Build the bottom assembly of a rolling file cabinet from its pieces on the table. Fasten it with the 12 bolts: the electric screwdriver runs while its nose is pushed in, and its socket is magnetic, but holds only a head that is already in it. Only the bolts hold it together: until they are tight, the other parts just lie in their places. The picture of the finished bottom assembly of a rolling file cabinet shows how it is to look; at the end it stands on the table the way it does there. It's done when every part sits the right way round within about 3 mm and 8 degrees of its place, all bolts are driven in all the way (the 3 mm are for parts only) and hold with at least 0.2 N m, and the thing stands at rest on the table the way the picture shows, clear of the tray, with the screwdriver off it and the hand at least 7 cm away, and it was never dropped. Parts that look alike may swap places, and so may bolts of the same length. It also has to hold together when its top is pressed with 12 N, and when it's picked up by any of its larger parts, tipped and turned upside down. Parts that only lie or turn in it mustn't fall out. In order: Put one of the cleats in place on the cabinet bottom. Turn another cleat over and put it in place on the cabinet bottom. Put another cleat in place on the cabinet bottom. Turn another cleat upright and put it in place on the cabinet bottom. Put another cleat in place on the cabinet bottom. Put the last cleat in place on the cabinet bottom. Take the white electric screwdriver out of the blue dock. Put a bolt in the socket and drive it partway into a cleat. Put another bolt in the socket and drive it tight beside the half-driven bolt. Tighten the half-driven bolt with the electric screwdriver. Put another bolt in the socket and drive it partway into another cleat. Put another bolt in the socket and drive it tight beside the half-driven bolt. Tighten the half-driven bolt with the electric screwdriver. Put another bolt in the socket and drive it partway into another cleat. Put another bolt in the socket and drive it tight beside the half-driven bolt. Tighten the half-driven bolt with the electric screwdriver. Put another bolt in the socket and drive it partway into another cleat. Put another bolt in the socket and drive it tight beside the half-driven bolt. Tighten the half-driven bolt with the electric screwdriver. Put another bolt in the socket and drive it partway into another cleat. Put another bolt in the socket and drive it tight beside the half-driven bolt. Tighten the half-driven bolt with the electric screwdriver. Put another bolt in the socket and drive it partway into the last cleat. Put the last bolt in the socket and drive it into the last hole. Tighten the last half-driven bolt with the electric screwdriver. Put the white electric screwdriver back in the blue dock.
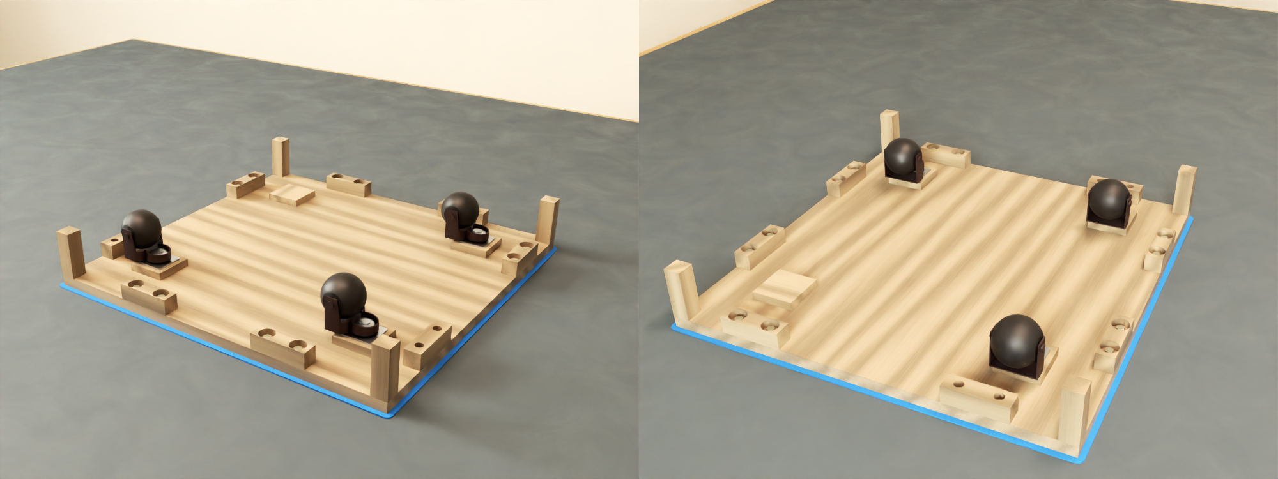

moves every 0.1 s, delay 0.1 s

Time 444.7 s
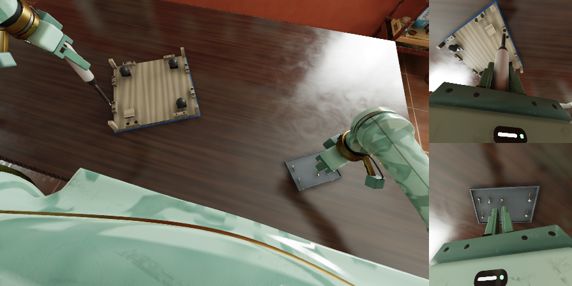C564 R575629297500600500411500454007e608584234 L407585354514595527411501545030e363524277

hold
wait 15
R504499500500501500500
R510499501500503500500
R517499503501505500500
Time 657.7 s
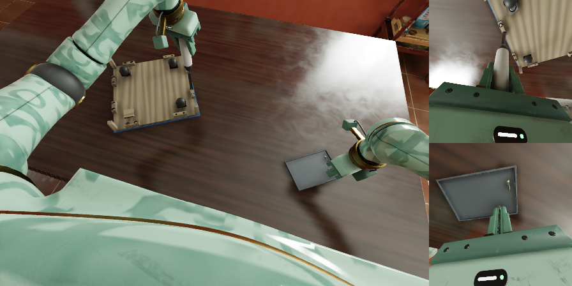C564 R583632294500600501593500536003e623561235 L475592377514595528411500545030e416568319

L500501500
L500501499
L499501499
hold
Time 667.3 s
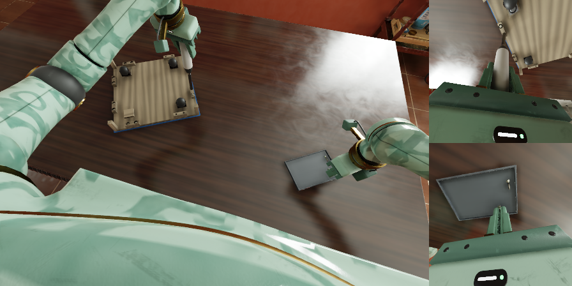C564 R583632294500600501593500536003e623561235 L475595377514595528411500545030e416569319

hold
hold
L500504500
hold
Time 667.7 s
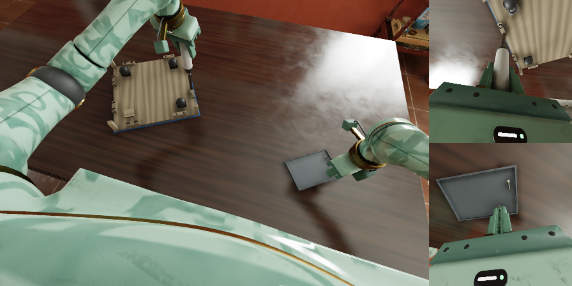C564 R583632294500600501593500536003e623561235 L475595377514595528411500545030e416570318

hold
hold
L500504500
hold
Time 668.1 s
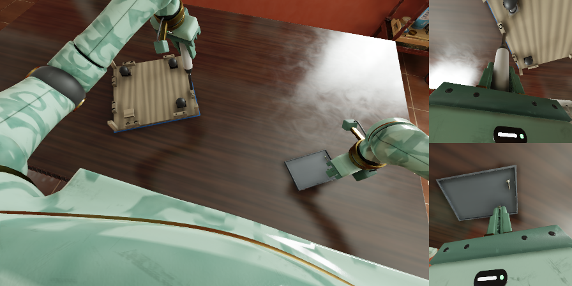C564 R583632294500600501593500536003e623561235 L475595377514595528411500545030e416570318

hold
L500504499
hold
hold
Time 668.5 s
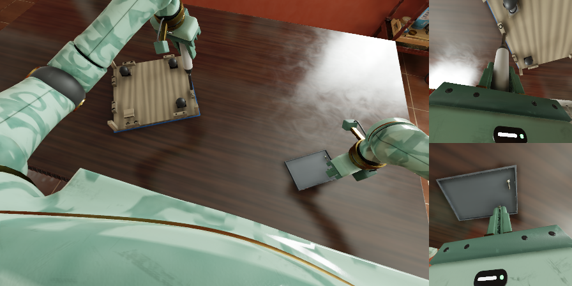C564 R583632294500600501593500536003e623561235 L475595377514595528411500545030e416570318

L500504500
hold
hold
L500504499
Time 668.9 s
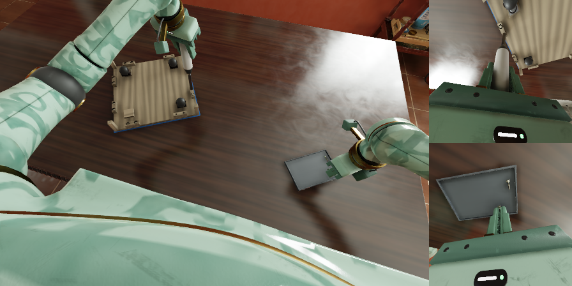C564 R583632294500600501593500536003e623561235 L475595377514595528411500545030e416570318

hold
L500505500
L499505500
hold
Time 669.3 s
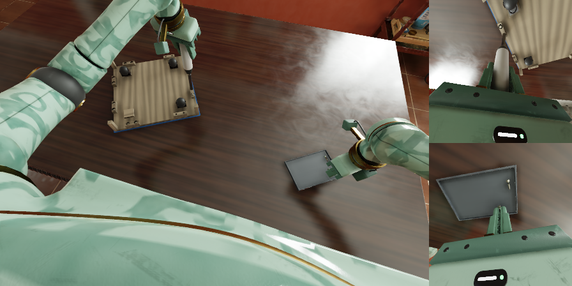C564 R583632294500600501593500536003e623561235 L475596377514595528411500545030e416570318

L499503499
hold
L500504500
hold
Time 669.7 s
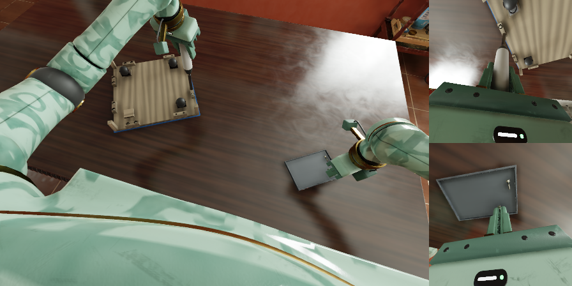C564 R583632294500600501593500536003e623561235 L475595377514595528411500545030e415570318

hold
hold
hold
hold
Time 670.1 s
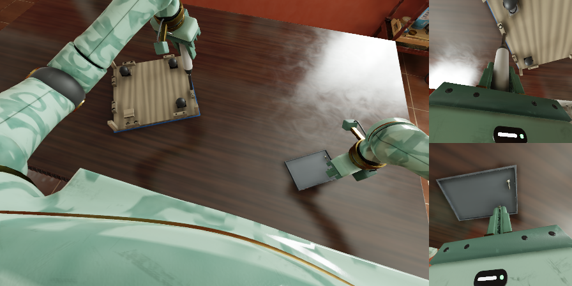C564 R583632294500600501593500536003e623561235 L475596377514595528411500545030e416570318

L501504500
hold
L500503500
hold
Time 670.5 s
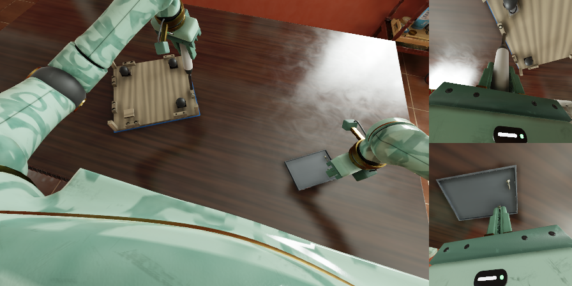C564 R583632294500600501593500536003e623561235 L475596377514595528411500545030e416570318

L499504499
L500504499
hold
hold
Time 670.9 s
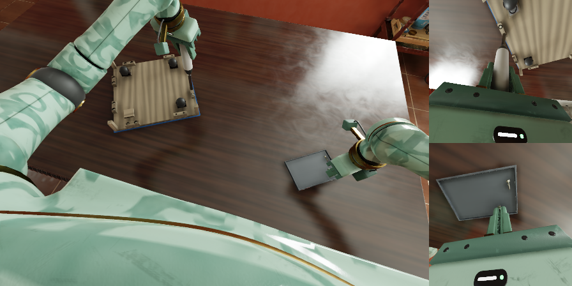C564 R583632294500600501593500536003e623561235 L475596377514595528411500545030e416570318

hold
hold
L500504499
hold
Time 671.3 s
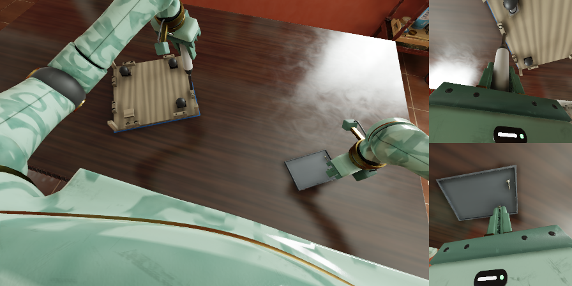C564 R583632294500600501593500536003e623561235 L475596377514595528410500545030e416570318

hold
hold
hold
hold
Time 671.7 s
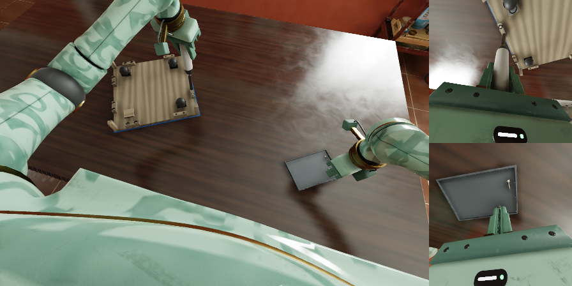C564 R583632294500600501593500536003e623561235 L475596377514595528411500545030e416570318

hold
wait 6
L500498500
L500492500e502499501
L500489497
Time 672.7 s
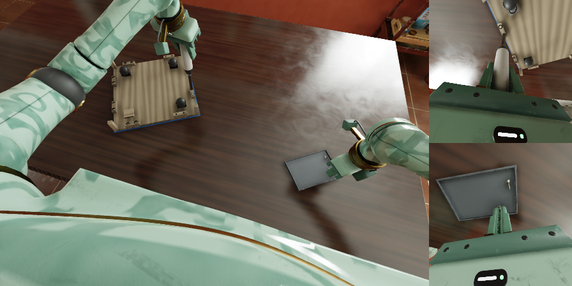C564 R583632294500600501593500536003e623561235 L475595377514595528411500545030e416570318

L502484494
L503488488
L505495484
L503502486
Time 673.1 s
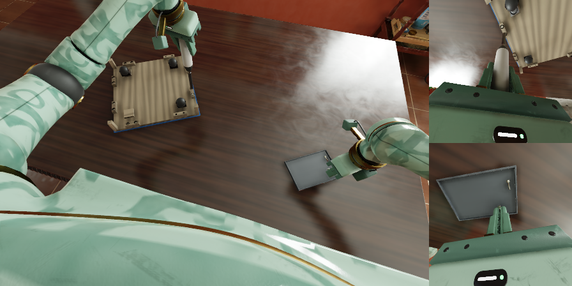C564 R583632294500600501593500536003e623561235 L475591375514595528411500545030e415568319

L501505491
L500505496
L500503499
L501502499
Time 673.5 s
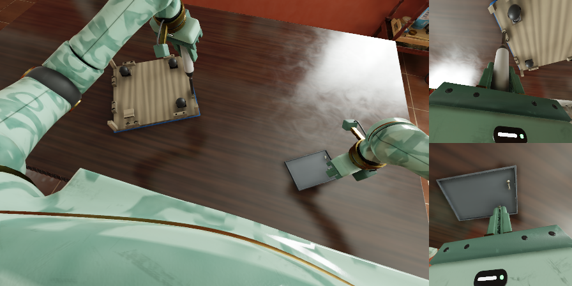C564 R583632294500600501593500536003e623561235 L476593371514595528411500545030e414569318

L501502498
L500502498
L499503499
L499505500
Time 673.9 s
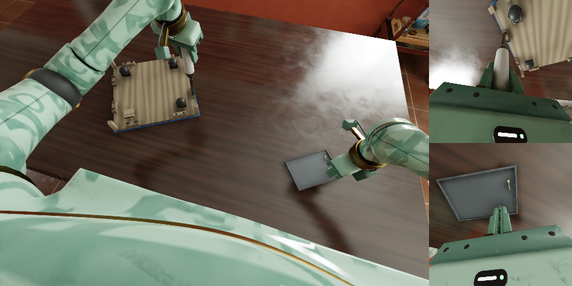C564 R583632294500600501593500536003e623561235 L477593370514595528411500545030e414570317

L499505500
L499504500
L500504501
L500504501
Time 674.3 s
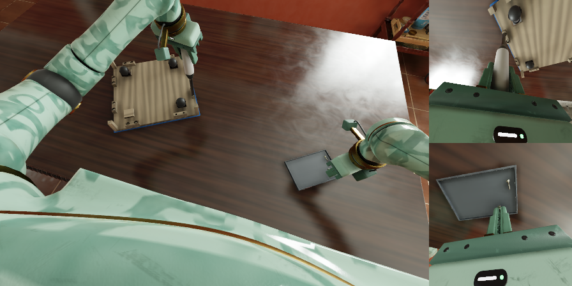C564 R583632294500600501593500536003e623561235 L476594370514595528411500545030e414570317

L499503500
L499502499
L500502498
L501501499
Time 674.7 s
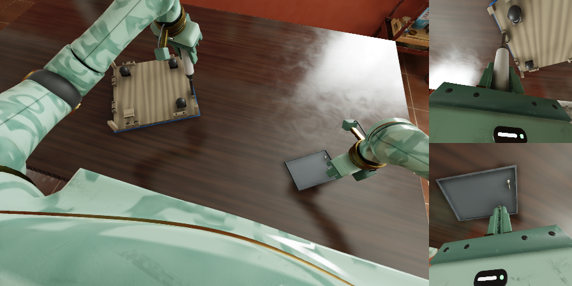C564 R583632294500600501593500536003e623561235 L476594371514595528411500545030e414570317

L501500500
hold
L500500500
hold
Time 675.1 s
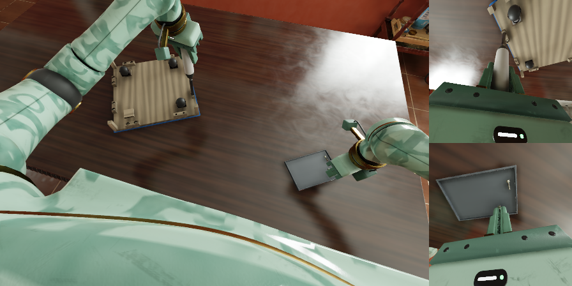C564 R583632294500600501593500536003e623561235 L476594371514595528411500545030e414570317

L500501500
hold
hold
hold
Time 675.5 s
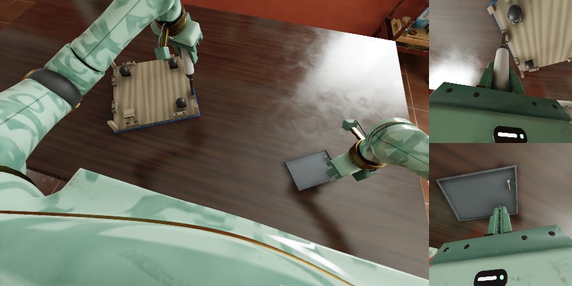C564 R583632294500600501593500536003e623561235 L476594371514595528411500545030e414570317

hold
hold
L500503500
L500505499
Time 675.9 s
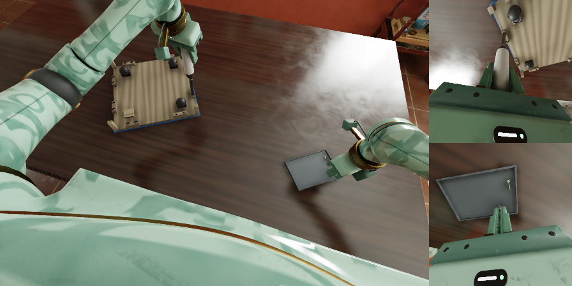C564 R583632294500600501593500536003e623561235 L476594371514595528411500545030e414570317

L500505499
hold
hold
hold
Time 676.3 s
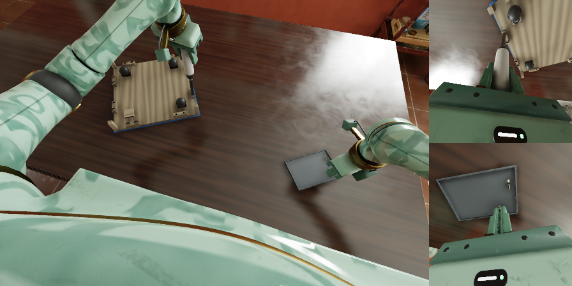C564 R583632294500600501593500536003e623561235 L476595371514595528410500545030e414571317

hold
L500504500
hold
hold
